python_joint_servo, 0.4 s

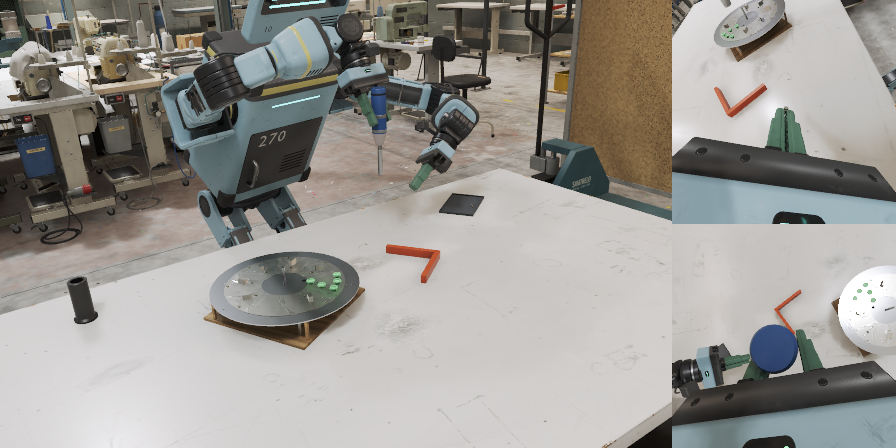R joints 141 22 -82 100 -98 96 -103, 548 -58 326, 50 0 -87, 0 -100 0, 34. L joints 99 49 -75 100 -62 53 -88, 520 97 117, -1 -81 -58, -84 32 -44, 2. Torso joints 354. Base. Camera 1489 -1026 645, -69 60 -39, 67 74 -6
right.servo_j([2.455, 0.385, -1.437, 1.751, -1.718, 1.671, -1.792])
right.gripper.move(0.034)
left.servo_j([1.728, 0.848, -1.314, 1.749, -1.087, 0.917, -1.532])
left.gripper.move(0.002)
torso.move(0.354)
base.move(0.000, 0.000, 0.000)

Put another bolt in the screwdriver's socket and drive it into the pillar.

right.servo_j([2.480, 0.204, -1.430, 1.640, -1.712, 1.693, -1.724])
right.gripper.move(0.000)
left.servo_j([1.619, 0.814, -1.222, 1.734, -0.817, 0.792, -1.274])
left.gripper.move(0.000)
